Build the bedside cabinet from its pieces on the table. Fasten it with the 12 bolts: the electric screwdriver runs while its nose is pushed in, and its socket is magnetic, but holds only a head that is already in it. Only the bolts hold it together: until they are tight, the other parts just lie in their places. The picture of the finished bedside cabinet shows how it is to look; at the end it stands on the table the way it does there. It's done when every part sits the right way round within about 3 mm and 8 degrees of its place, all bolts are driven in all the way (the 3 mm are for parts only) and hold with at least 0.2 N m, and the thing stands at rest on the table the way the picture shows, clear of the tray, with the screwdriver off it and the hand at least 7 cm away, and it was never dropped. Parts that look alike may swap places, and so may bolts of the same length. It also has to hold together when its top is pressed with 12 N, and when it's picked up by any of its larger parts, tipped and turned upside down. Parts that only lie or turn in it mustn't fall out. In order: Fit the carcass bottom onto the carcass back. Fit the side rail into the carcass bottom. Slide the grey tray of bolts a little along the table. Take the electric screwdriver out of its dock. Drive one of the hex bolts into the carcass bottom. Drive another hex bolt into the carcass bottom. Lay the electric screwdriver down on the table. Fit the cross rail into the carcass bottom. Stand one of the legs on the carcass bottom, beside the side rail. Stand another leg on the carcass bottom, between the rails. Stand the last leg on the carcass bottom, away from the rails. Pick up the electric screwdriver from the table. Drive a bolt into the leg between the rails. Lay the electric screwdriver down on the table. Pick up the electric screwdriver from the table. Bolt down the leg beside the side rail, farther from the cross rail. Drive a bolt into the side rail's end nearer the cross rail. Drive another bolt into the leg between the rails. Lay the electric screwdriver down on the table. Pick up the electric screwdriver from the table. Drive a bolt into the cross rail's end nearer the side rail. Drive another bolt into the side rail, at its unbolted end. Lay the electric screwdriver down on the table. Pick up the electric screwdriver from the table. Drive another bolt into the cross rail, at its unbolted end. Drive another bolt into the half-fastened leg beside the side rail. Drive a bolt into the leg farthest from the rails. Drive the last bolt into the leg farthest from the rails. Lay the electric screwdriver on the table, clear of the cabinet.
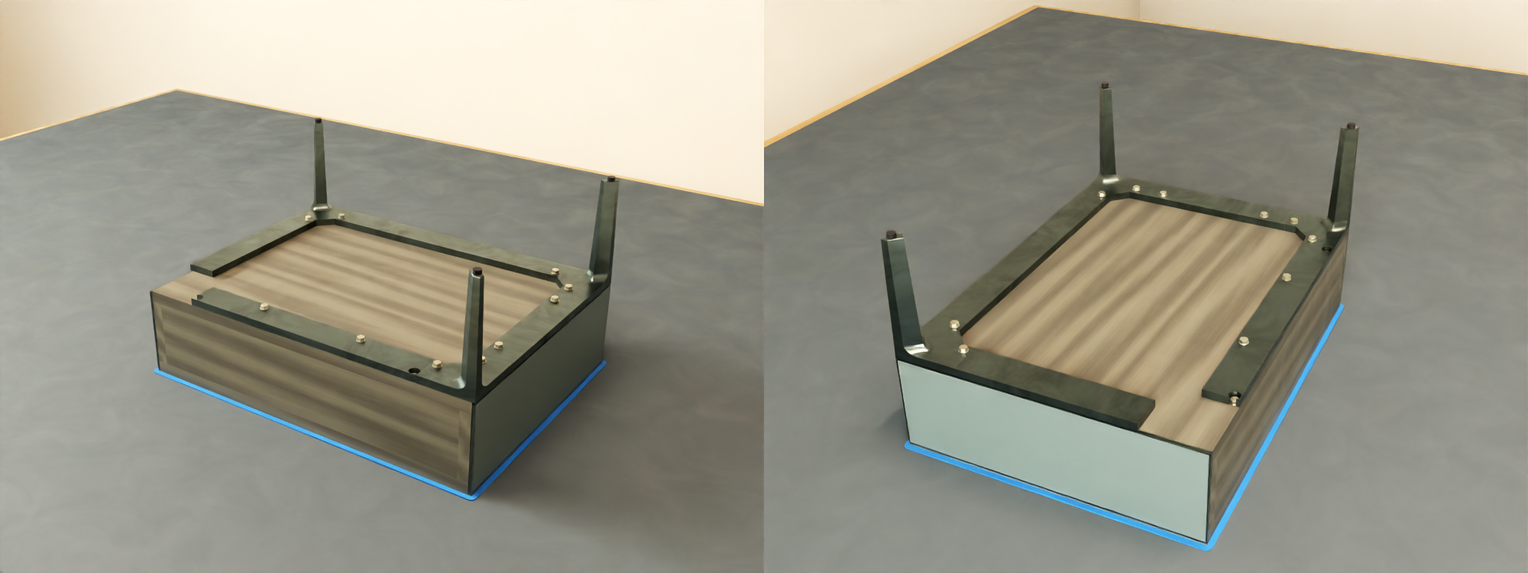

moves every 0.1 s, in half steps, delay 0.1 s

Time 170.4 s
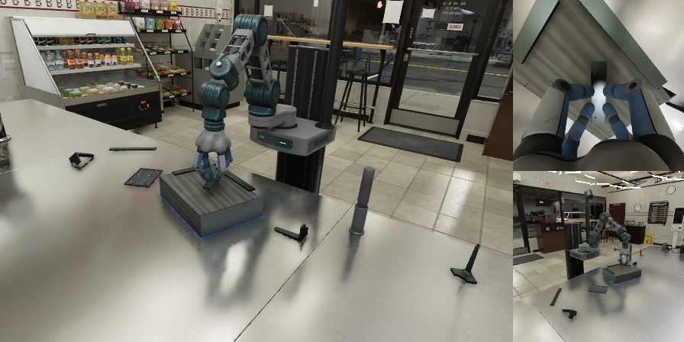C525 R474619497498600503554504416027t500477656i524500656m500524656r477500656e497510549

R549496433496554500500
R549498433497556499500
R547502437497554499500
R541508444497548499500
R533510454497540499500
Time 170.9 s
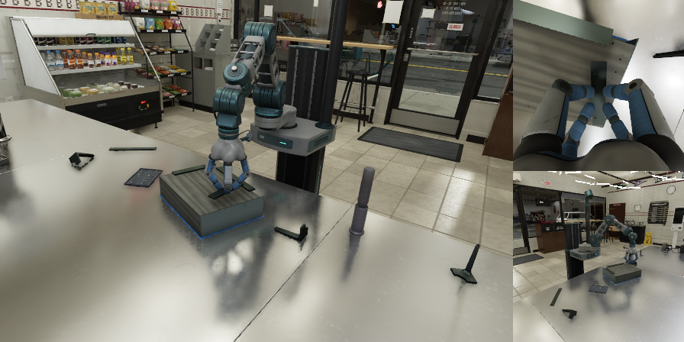C525 R487619480499600502507502400027t500477656i524500656m500524656r477500656e505515538

R528508466497530499500
R520506477497520499500
R509506487497510499500
R502504495498504501500
hold
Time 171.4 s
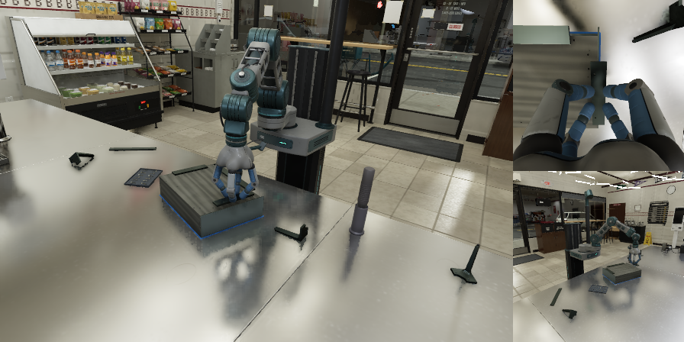C525 R492621472500600501486501401027t500477656i524500656m500524656r477500656e508519532

hold
hold
hold
R500500500
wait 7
R499502503
R497508508
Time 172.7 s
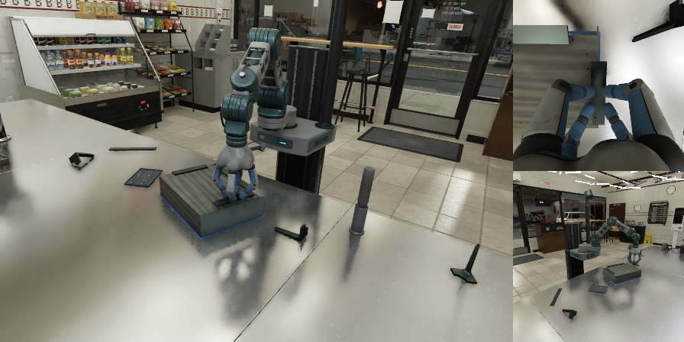C525 R492621472499600500486500401027t500477656i524500656m500524656r477500656e509519532

R495514512
R494516514
R495516512
R496512506
R500510504
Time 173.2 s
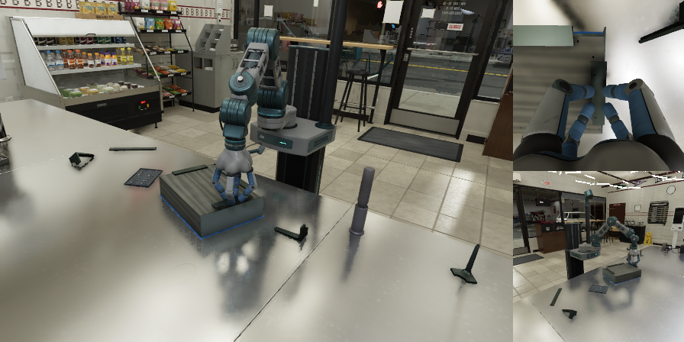C525 R491625475499600500486500401027t500477656i524500656m500524656r477500656e508519532

R501506502
R500504500
R499504498
hold
R502500499
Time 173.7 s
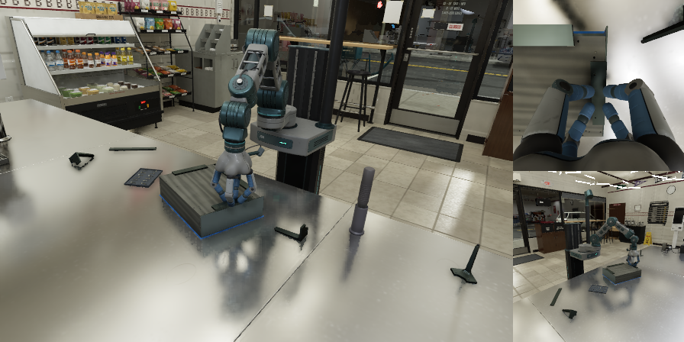C525 R490626475499600500486500401027t500477656i524500656m500524656r477500656e507519532

hold
R503500501
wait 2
R500502500
hold
R497502499
R496504497
hold
R498502496
R500504496
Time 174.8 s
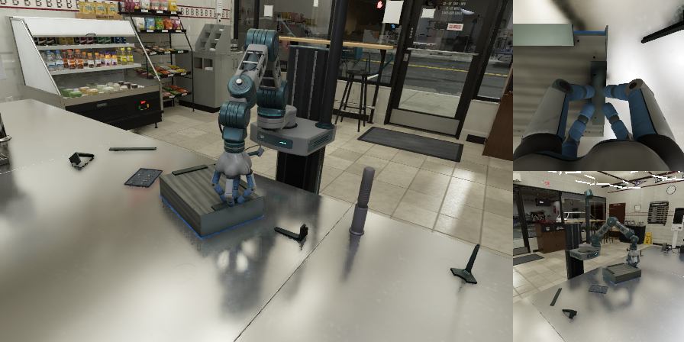C525 R490626475500600500486500401027t500477656i524500656m500524656r477500656e507520532

hold
R503506501t500509496i484500493r515500493
Rt500504499m500494498
R500498504
R500500500i494500498m500494498r506500498
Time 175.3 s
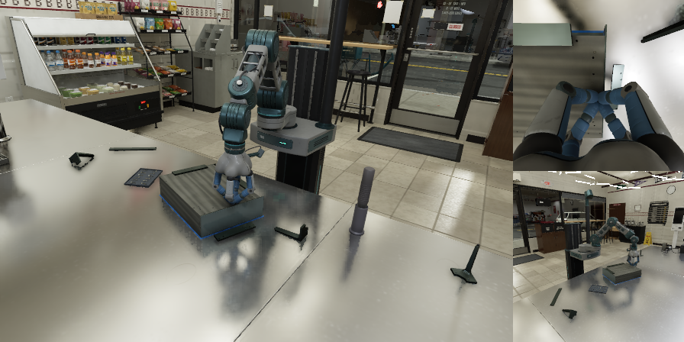C525 R491627475499600500486500401004t500487652i511500650m500511650r490500651e507520532

Rt500504499i493500497m500493497r507500497
hold
Ri492500496m500492496r508500496
Rt500505498
Rm500491496r509500496
Ri492500496
Rt500505498i491500496
Rm500491495r510500495
Rt500506497m500490495
Rt500506497i490500495
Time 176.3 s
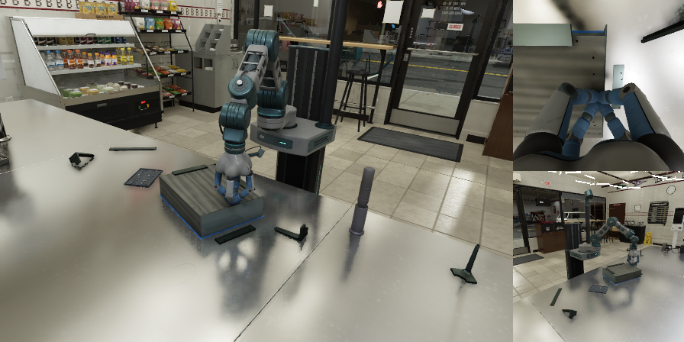C525 R491627475499600500486500401002t500489654i510500653m500510653r490500653e507520531

hold
Rr510500494
Rm500489494r511500494
Rt500507497
hold
Ri490500494
Ri489500494
hold
hold
hold
Rm500488494
hold
Rr512500494
Rt500507496
Rr512500493
Rt500508496m500488493
hold
hold
Ri488500494
hold
Ri488500493r512500493
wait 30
R500498500
R499494498
R500486496t500507497i489500494m500489494r511500494
R505478488t500489504i508500503m500507503r492500503
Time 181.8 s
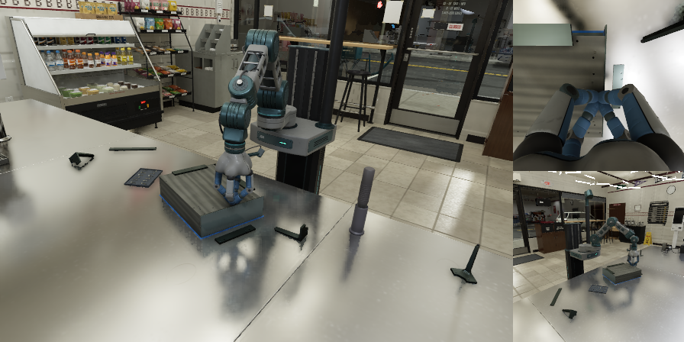C525 R491626475499600500486500401002t500489654i510500653m500510653r490500654e507520532

R512474479t500453509i545500510m500546510r455500510
R521478461t500436505i568500506m500568506r433500506
R525488447501500497500t500441498i559500502m500560502r434500500
R528496439t500466494i541500494m500541494
R526504436i520500495
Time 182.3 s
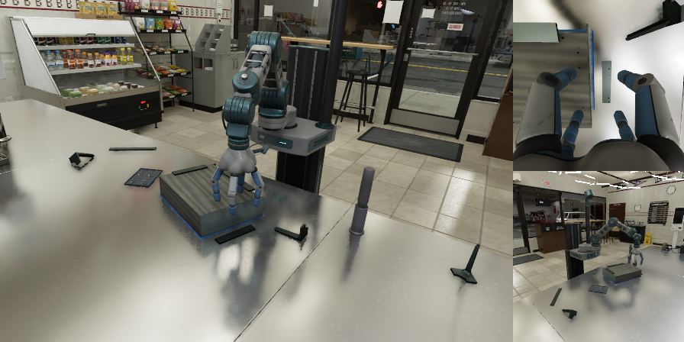C525 R495621465500600501486501401132t500422660i572500662m500573662r425500661e510524526

R523516444
R517530458498500501500
R509540478r499500499
R503546492
R499548498
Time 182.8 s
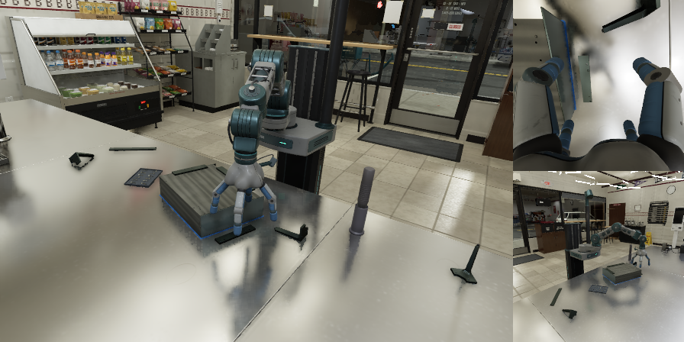C525 R499627454500600501486501401154t500414658i586500658m500587657r414500658e512534519

R497544499
R498532501
R499520503
hold
R500502500
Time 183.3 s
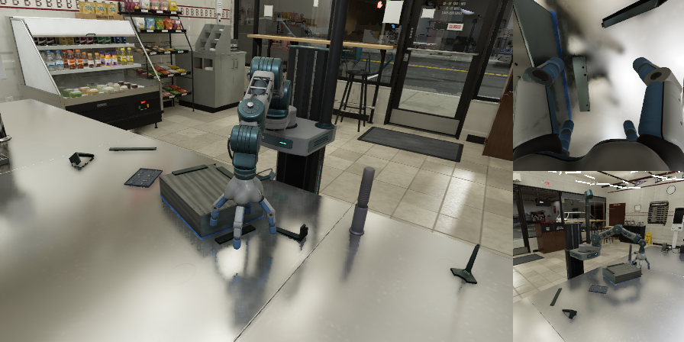C525 R499637454500600500486500401154t500414658i586500658m500587657r414500657e511539517

hold
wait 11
R501506502
R501514502
R502522504
R502526504
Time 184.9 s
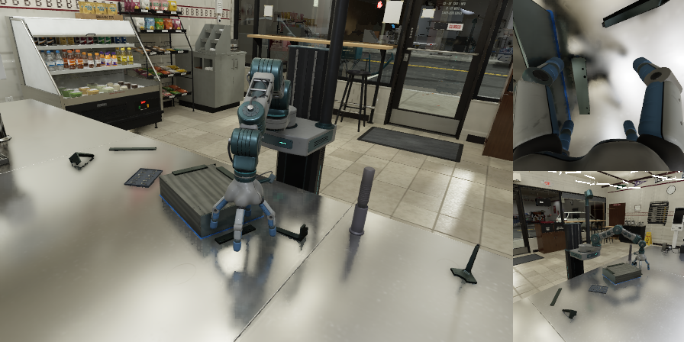C525 R500639454500600500486500401154t500414658i586500658m500587657r414500657e511539517

R502524504
R502518504
R501510502
hold
hold
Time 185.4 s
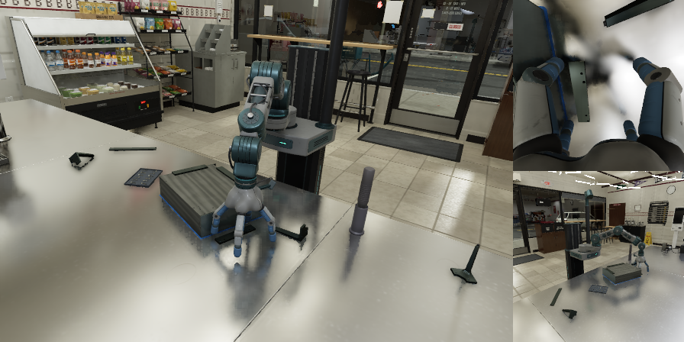C525 R500644455500600500486500401154t500414658i586500658m500587657r414500657e511542516

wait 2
R500502500
R500504500
R500506500
R498506501
R498506501
hold
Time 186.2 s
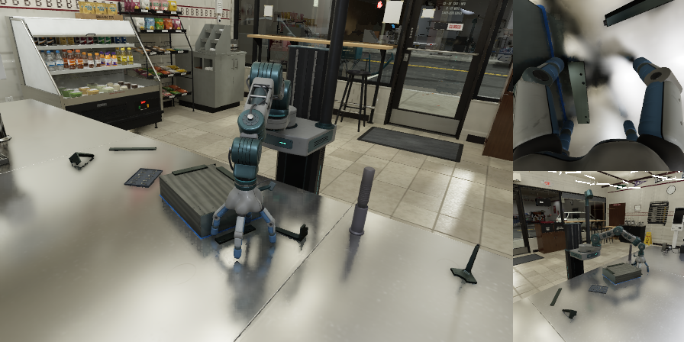C525 R500645455500600500486500401154t500414658i586500658m500587657r414500657e511542516

R500504500
R500504500
R500504500
R502504499
R502504499
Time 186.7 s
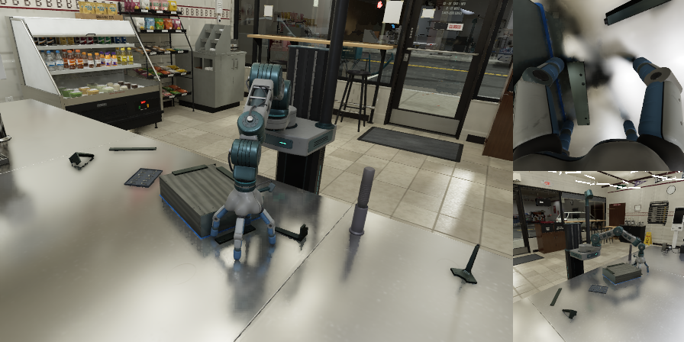C525 R500646455500600500486500401154t500414658i586500658m500587657r414500657e511543516

R502504499
R500504500
R500500500
Ri501500500
R500500500
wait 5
R501500497
R502498495
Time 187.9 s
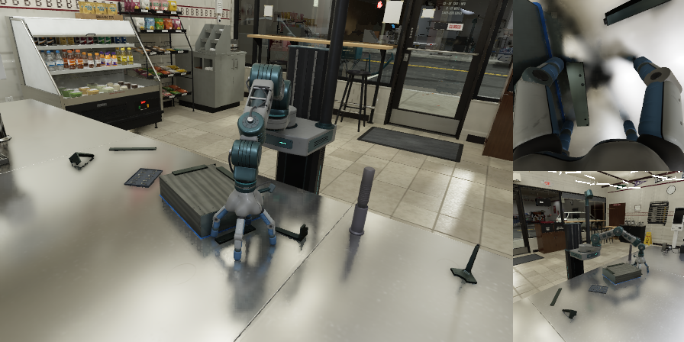C525 R500646455500600500486500401154t500414657i587500658m500587657r413500657e511543515

R504498491
R508498489
R513500485
R515502481
R517502480
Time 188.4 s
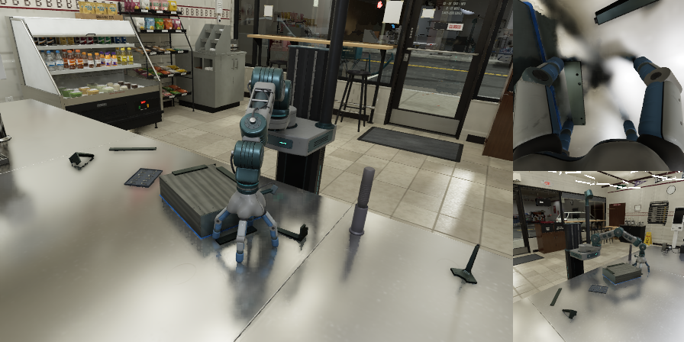C525 R502646452500600500486500401154t500413657i587500658m500587657r413500657e512546514

R516502483
R513500485
R509498487
R506494490
R503488496
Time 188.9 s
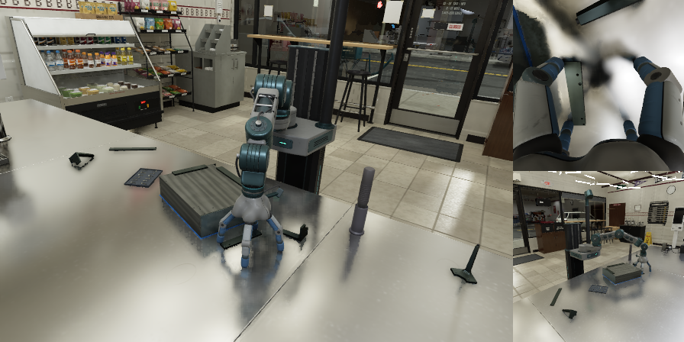C525 R505646448500600500486500401154t500413657i587500658m500587657r413500657e515551512

R500476504
R496464509500498500500t500510500i491500500m500490500r510500500
R492454511500496500500t500512500i488500500m500487500r513500500
R489452514500496500500t500512500i489500500m500488500r512500500
R484456521500496500500t500511500i489500500m500488500r512500500
